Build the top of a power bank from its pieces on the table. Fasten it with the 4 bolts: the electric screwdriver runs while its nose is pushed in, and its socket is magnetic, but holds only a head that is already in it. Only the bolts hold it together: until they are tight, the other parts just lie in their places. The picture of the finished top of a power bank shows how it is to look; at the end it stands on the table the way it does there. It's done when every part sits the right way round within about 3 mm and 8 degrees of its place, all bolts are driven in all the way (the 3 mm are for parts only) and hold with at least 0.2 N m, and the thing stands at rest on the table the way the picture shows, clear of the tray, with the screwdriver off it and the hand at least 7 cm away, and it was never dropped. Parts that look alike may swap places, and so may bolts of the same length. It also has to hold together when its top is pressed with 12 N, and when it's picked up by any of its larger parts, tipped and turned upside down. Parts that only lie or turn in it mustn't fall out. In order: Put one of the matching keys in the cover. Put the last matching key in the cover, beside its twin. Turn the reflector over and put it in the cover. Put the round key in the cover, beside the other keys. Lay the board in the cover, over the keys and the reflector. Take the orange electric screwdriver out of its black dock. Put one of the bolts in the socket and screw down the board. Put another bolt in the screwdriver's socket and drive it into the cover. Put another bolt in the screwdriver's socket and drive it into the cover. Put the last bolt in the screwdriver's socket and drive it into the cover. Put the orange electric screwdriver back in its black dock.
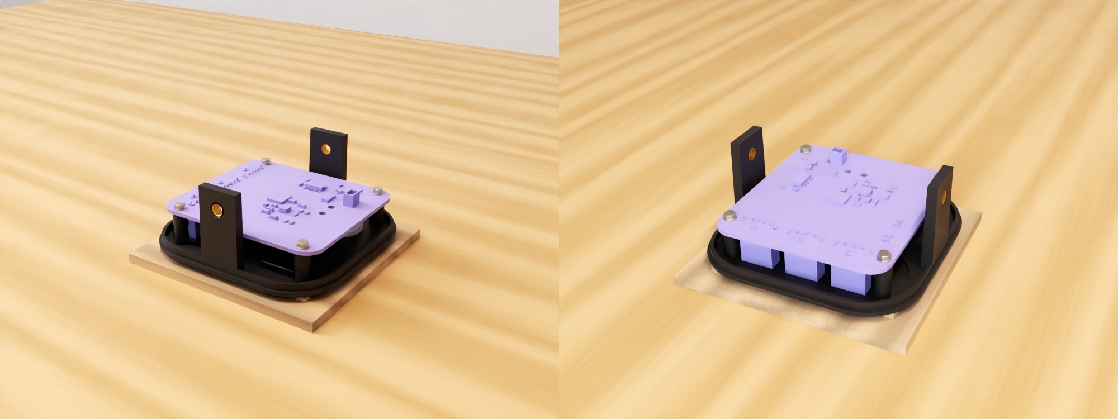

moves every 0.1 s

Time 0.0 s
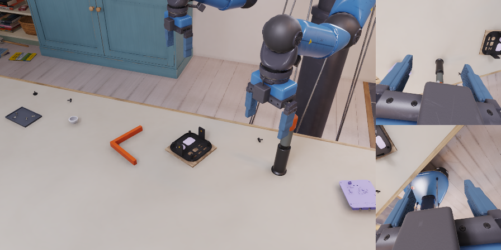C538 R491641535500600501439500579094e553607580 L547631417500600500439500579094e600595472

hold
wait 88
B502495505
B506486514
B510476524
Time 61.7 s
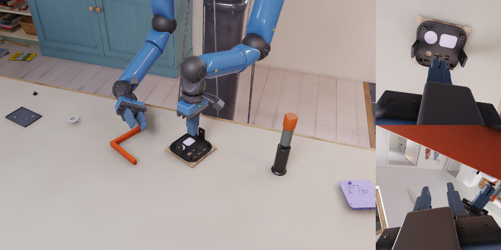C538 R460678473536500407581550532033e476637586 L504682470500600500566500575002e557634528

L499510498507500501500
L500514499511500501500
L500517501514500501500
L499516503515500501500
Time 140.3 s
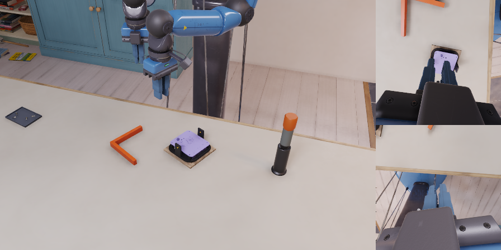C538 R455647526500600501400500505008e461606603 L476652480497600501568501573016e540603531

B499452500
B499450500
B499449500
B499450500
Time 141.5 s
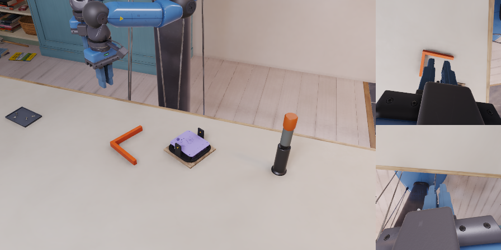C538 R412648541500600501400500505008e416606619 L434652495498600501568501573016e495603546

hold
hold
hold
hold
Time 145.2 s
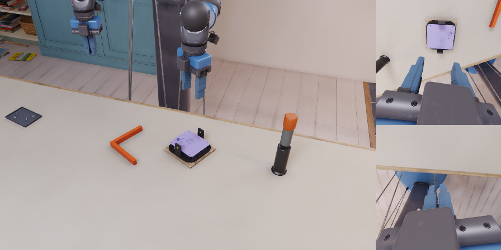C538 R413647541500600501400500505008e417606619 L506642469499600500434499575057e515606546

L546496483500473499500
L547496483500473499504
L547496483500473499500
L546496484500474499500
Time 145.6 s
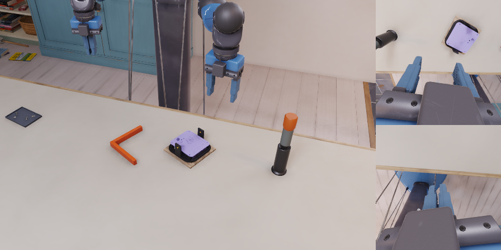C538 R413647541500600501400500505008e417606619 L526641461499600500409499542061e520604539

L546496484500475499500
L547496484500475499500
L547497484500475499500
L547498484500476499500
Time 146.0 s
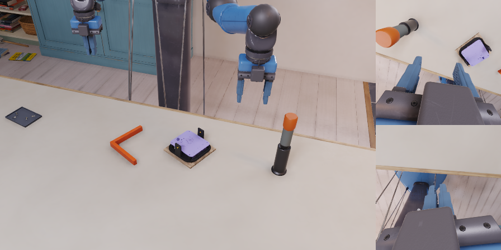C538 R413647541500600501400500505008e417606619 L547640454500600500400500505061e527601530

L547499484500477500500
L545501485500478500500
L543503485500479499500
L536503488500483499500
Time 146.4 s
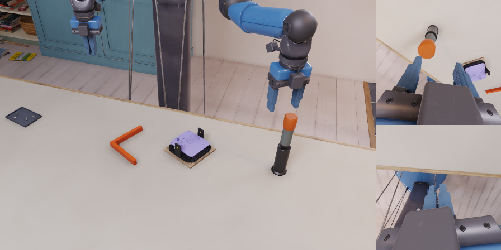C538 R413647541500600501400500505008e417606619 L567641447499600501404500472061e536595521

L524502492499488499500
L513501495499493499500
L505500498
hold
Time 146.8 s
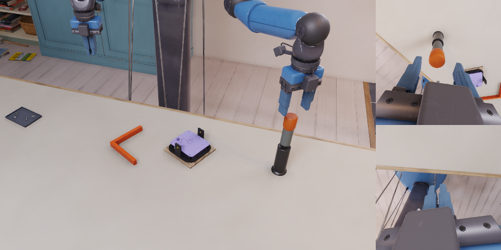C538 R413647541500600501400500505008e417606619 L572641445500600500407500464061e539592518

hold
hold
hold
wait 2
L500501501
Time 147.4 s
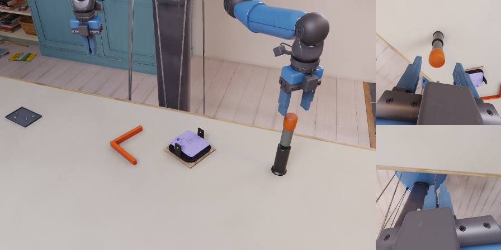C538 R413647541500600501400500505008e417606619 L572641445500600500407500464061e539592518

L500505502
L500512503
L500520503
L501528502
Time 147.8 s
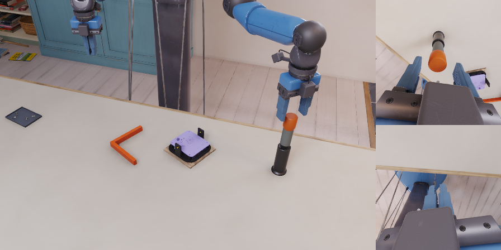C538 R413647541500600501400500505008e417606619 L572648447500600500407500464061e539593519

L501533501
L500533501
L500529501
L500523500
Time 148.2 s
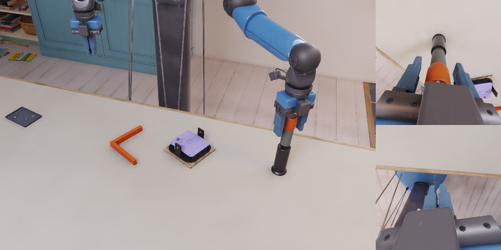C538 R413647541500600501400500505008e417606619 L572662447500600501407500464061e539593519

L500516500
L500510500
L500506500
L500503500
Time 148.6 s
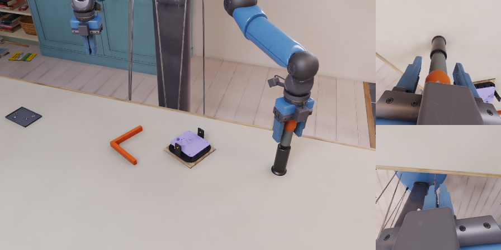C538 R413647541500600501400500505008e417606619 L572666447500600500407500464061e539592518

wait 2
L500500500500500500460
L500500500500500500460
L500499500500500500460
hold
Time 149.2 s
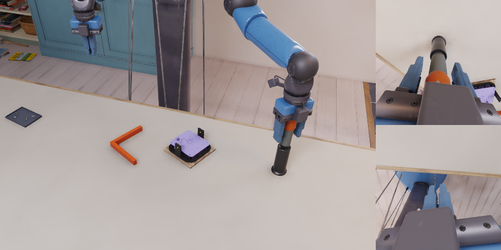C538 R413647541500600501400500505008e417606619 L572666447500600500407500464048e539592518

L500500500500500500460
L500500500500500500460
L500500500500500500490
L500500500500500500490
L500500500500500500490
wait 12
R496501498500502500500 L500498500
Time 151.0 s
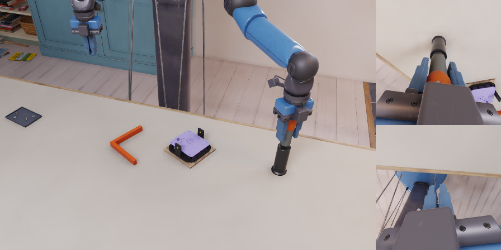C538 R413647541500600501400500505008e417606619 L572666447500600500407500464037e539592518

R489503496500504500500 L500495500
R479506492500508500500 L499486500
R469509489500512500500 L499476500
R461511486500514500500 L499467500
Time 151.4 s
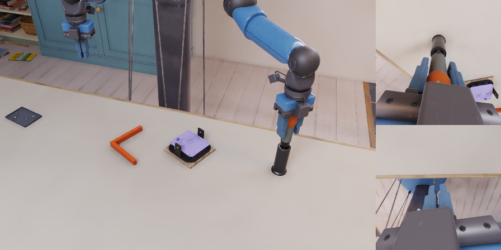C538 R406649538500600501401500514008e419607614 L572663447500600500407500464037e539593519

R456512484500514500500 L500461500
R455513482500513501500 L499458500
R455513482500512501500 L499458500
R455512482500511501500 L492464503500503500500
